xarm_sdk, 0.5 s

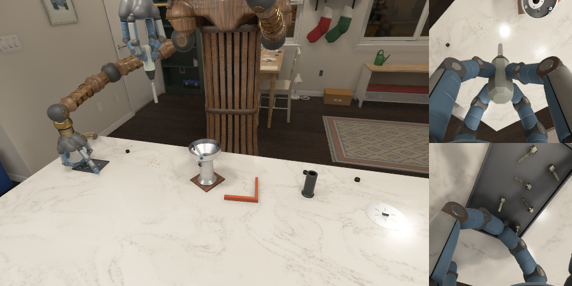R 621 -671 768, 0 0 -100, 93 -37 0, 0, tips 0 -8 162, 134 0 167, 0 9 162, -130 0 170. L 622 -200 1288, 0 0 -100, 0 100 0, 27, tips 0 23 178, 23 0 177, 0 -24 178, -24 0 178. Base. Camera 1384 189 1434, -83 -18 -53, -19 98 -5
right.set_servo_cartesian([620.8, -670.5, 768.4, -179.9, -0.1, 68.2])
right.set_gripper_position(0)
right.move_thumb(0.0, -7.8, 161.6)
right.move_index(133.6, 0.0, 167.0)
right.move_middle(-0.2, 8.6, 161.6)
right.move_ring(-129.6, 0.3, 169.9)
left.set_servo_cartesian([622.4, -199.7, 1288.2, 179.9, 0.1, 179.9])
left.set_gripper_position(118)
left.move_thumb(0.0, 23.0, 177.7)
left.move_index(23.3, 0.4, 177.5)
left.move_middle(-0.2, -23.8, 177.6)
left.move_ring(-23.6, 0.5, 177.7)
base.move(0.0, 0.0, 0.0)

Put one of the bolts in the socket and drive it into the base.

right.set_servo_cartesian([620.6, -671.2, 768.1, -179.9, 0.0, 68.1])
right.move_thumb(0.0, -6.9, 160.8)
right.move_index(131.8, 0.0, 168.9)
right.move_middle(-0.2, 6.7, 160.3)
right.move_ring(-130.8, 0.3, 169.2)
left.set_servo_cartesian([622.4, -199.8, 1289.1, 179.9, 0.1, 179.9])
left.set_gripper_position(54)
left.move_thumb(0.0, 0.1, 163.6)
left.move_index(-3.8, 3.4, 161.4)
left.move_middle(-3.5, 7.2, 157.6)
left.move_ring(5.8, 0.0, 159.6)
base.move(0.1, 0.1, 0.0)
